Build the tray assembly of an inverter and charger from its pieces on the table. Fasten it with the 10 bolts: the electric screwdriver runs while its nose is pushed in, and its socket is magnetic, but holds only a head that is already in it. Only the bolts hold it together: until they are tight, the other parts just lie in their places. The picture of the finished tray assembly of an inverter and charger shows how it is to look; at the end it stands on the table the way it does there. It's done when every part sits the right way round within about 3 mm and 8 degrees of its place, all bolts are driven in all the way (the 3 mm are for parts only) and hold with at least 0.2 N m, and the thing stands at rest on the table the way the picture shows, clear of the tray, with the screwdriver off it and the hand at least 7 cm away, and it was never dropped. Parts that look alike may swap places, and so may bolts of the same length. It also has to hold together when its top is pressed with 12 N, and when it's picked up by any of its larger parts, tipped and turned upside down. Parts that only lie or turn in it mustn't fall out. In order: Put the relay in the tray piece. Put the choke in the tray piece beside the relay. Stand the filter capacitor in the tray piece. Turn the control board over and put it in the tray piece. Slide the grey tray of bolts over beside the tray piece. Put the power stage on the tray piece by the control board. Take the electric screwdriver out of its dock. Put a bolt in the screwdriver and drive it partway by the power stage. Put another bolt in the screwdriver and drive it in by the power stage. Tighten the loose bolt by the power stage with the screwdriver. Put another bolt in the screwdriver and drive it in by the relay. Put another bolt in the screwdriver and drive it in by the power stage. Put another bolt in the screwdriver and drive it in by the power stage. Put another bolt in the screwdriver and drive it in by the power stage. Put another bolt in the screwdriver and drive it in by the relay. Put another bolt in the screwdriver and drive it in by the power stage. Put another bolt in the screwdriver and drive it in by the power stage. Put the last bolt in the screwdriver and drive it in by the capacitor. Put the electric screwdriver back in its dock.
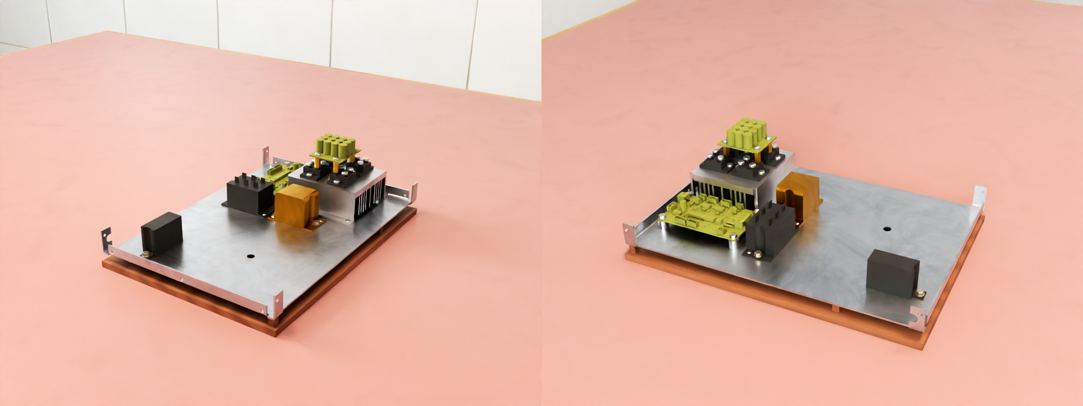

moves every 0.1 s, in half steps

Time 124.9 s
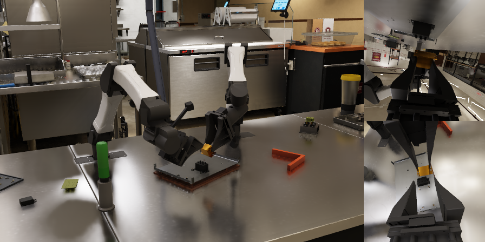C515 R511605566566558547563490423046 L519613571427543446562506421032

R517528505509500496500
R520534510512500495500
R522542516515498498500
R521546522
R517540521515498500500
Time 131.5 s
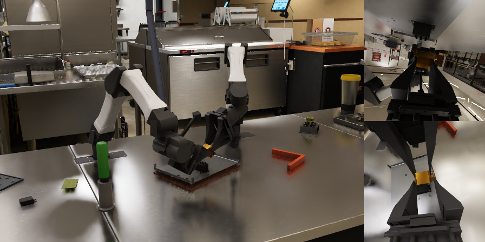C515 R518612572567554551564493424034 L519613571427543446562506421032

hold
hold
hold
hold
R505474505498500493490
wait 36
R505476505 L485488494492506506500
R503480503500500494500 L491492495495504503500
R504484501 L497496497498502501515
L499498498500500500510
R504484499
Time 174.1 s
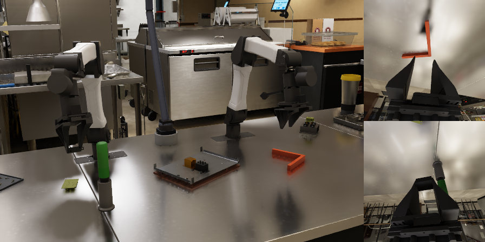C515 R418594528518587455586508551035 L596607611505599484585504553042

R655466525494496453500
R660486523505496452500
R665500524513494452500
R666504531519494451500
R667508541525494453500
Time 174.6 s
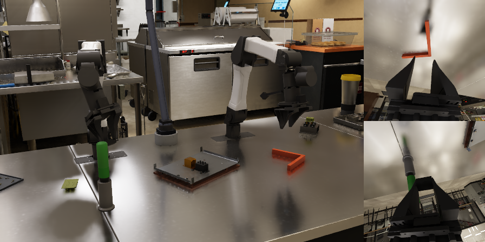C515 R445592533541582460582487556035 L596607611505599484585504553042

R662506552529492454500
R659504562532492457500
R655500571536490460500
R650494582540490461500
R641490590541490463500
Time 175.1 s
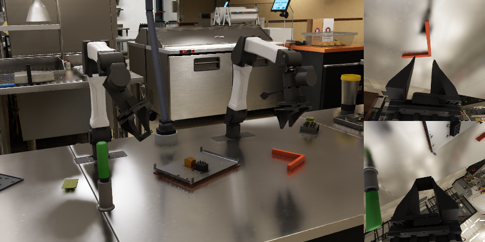C515 R472590546561576477571461558035 L596607611505599484585504553042

R635486597544488466500
R629484606546488469500
R620482614549486472500
R613480620552486475500
R603480625553484479500
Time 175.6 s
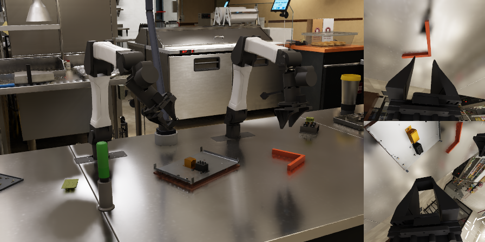C515 R494586566573568500558438554035 L596607611505599484585504553042

R599478622553482481500
R599476616554482486500
R602496604555482494500
R605518593559484504500
R610540577561484510500
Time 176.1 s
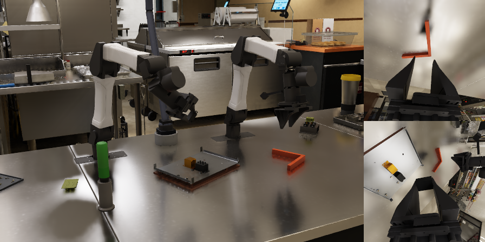C515 R510586586573562529550423539035 L596607611505599484585504553042

R611560572562486517500
R605576570560486523500
R600584573557488526500
R587586576550488528500
R573582576543488526500
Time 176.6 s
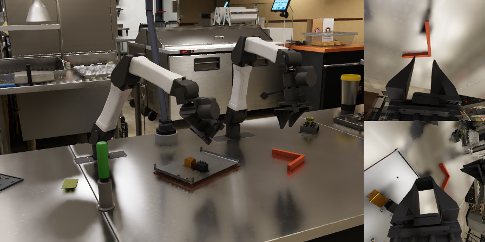C515 R527603599559560554561423520035 L596607611505599484585504553042

R555566563534490522500
R539548548526494518500
R528526528520496512500
R518510517
hold
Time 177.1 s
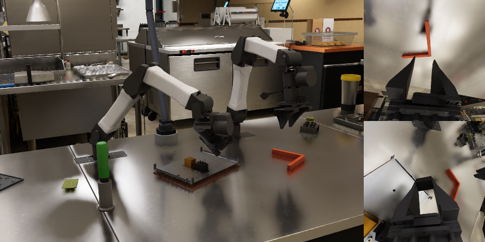C515 R533612606551559563566426514035 L596607611505599484585504553042

hold
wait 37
L497500510507504496500
L488494515508516492500
L471488515509532484500
L449480513510550478503
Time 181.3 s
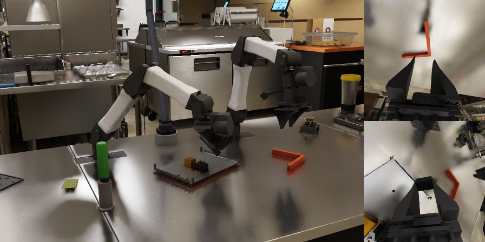C515 R533612606551558563566426514035 L595607611506599485587502550042

L420470511510568472500
L404460511508582465493
R505502505 L394454515505590460500
L392456523503596457500
L398456530502596455500
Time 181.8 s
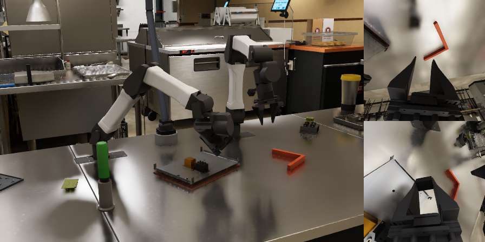C515 R533612606551558563566426514035 L575602609515597480599486504038

L410456535500596454496
L417456540499594452500
L422456541495594451500
L422454535486594451500
L423452525478592451495
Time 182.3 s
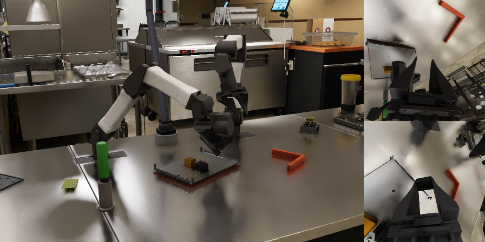C515 R533612606551558563566426514035 L553595613519591464579464450034

L431456510472588449500
L437464495472584445500
L444488477474578435500
L448512461479570426500
L449534451481564416500
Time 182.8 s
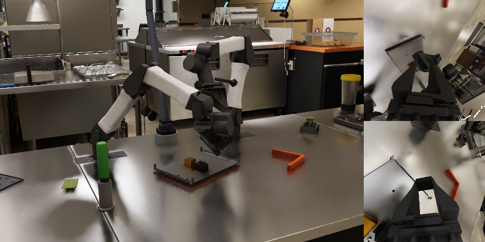C515 R533612606551558563566426514035 L538592616518580443530440425029

L448548447485560411503
L445558450485558411500
L445556458485556419496
L456552465485548432500
L468546466488538445500
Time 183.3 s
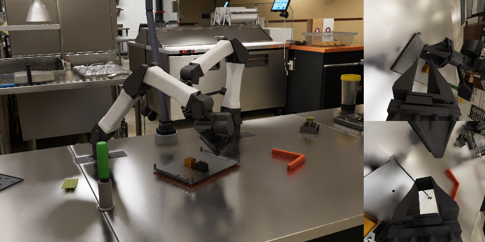C515 R533612606551558563566426514035 L529605611531566432472438427028

L488540468492524462500
L505534468494512476500
L509526474497506487500
L508520479500502494500
hold
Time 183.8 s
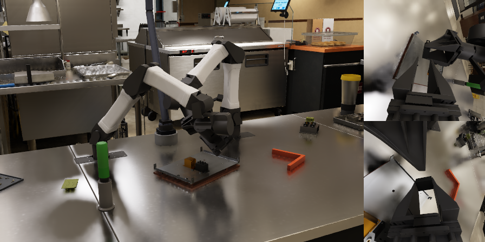C515 R533612606551558563566426514035 L528611607534561428457442431028

hold
hold
hold
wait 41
L504508493500502494500
L505508489498502493500
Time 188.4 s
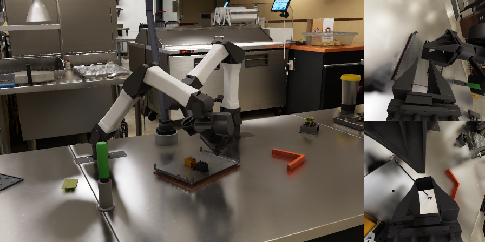C515 R533612606551558563566426514035 L528611606534560428457442431028

L510508486496500493500
L515510483
L519510482496498491500
L521510485499496489500
L518510488
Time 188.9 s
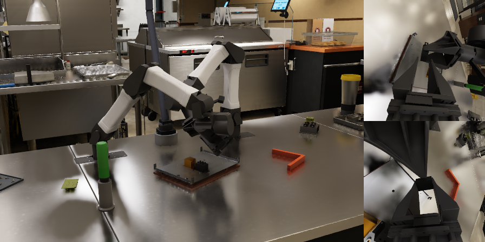C515 R533612606551558563566426514035 L529612604535559427457441431028

hold
hold
hold
L509506496
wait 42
L507506496498500493500
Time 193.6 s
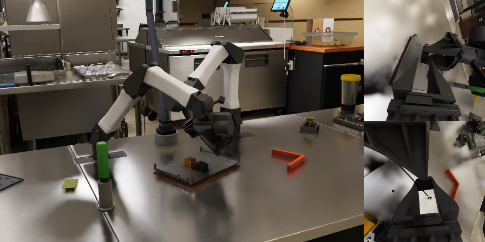C515 R533612606551558563566426514035 L530612604536559428457442431028

L504508493497502495500
L501512488499502498500
L502520484501504498500
L505526481504504499500
L511530484504502499500
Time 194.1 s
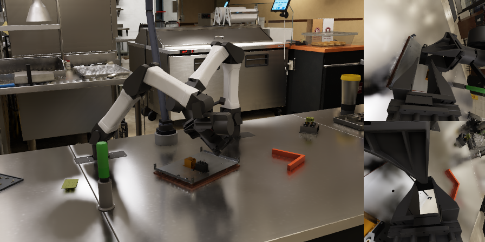C515 R533612606551558563566426514035 L530613602535558427457441432028

L512532487507502498500
L509530490
hold
hold
L501520498
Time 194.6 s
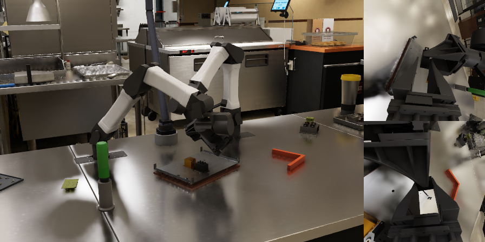C515 R533612606551558563566426514035 L532614600536559427457441432028

hold
hold
hold
L502518501506502500481
hold
hold
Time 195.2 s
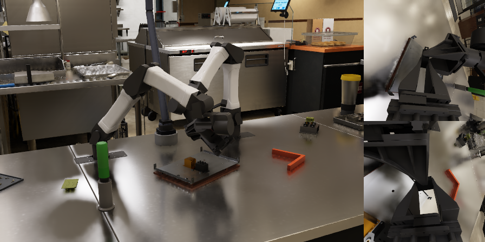C515 R533612606551558563566426514035 L532614600535559427457441432014

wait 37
R503502505506500502500 L502514501504502499500
R500498500502500501500 L498504501502500501500
R499496498501500498514 L496498501500500500500
R499496498501500498512 L496496501
hold
hold
R498492501
R492480498501498496500
R485468494501496496500
R478458490
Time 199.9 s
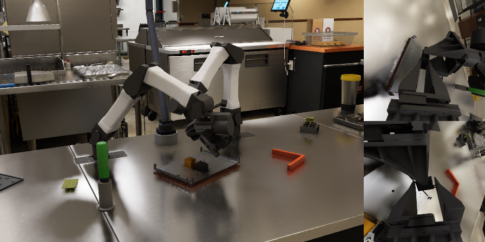C515 R533611605552558563566426514047 L531614600535558427456441432014

R470450481
R467446470499496496500
R462444458497496497500
R456440447489496495500
R450436433479498492500
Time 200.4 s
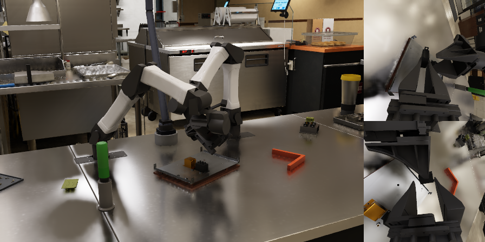C515 R528607600551559563566427515047 L531614600535558427456441432014

R443434418470502490500
R432430409460506487500 L499504502503498503500
R418422405452510487500 L498522506513494512500
R406416404444512485500 L500540508525488523500
R398420404438514485500 L498552506537476539500
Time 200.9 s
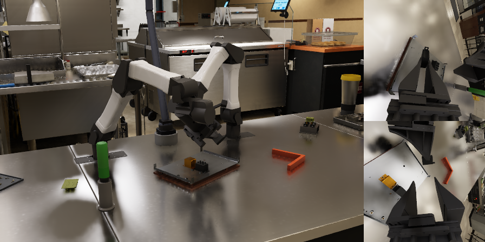C515 R518597583558565548563426524047 L532616601534561429458442430014

R389440404436514491500 L499556498544464551500
R386466401438516498500 L498554493549450563500
R385488396439516504500 L497550495551440572500
R382504391441518511500 L495544503554432577500
R377510388442518515500 L493536511555428579500
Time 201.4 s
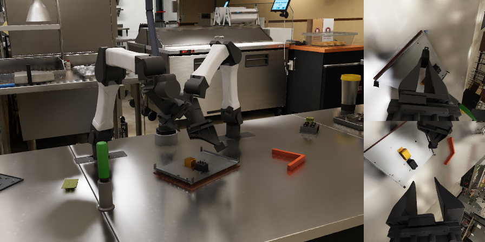C515 R499589566564574519565434538047 L533621595526584451498450413014

R372506391441516519500 L489524518557424580500
R362504396444516522500 L486514521556424577500
R353500406447516527500 L485500517552424576500
R346500417448516530500 L485492508545428570500
R343500428452516532500 L488490497537436562500
